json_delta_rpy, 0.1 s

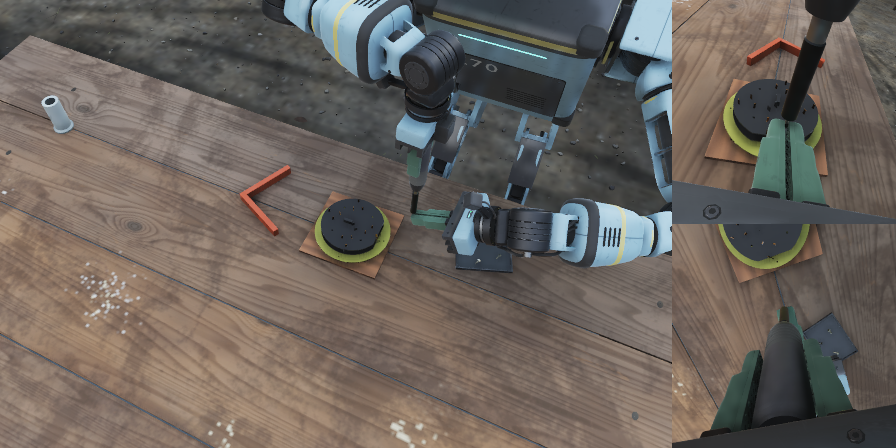R 480 -42 293, 0 0 -100, -100 6 0, 31. L 480 -27 140, 0 -93 -38, -100 0 0, 2. Base. Camera 1141 148 1068, -51 -27 -82, -44 90 -3

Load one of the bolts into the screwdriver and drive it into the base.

{"right": {"position": {"x": 0.4, "y": 0.0, "z": 0.3}, "grip": 0.00}, "left": {"position": {"x": -0.3, "y": -0.6, "z": -0.6}, "rotation": {"roll": -2.3, "pitch": 0.1, "yaw": 0.0}, "grip": 0.00}}
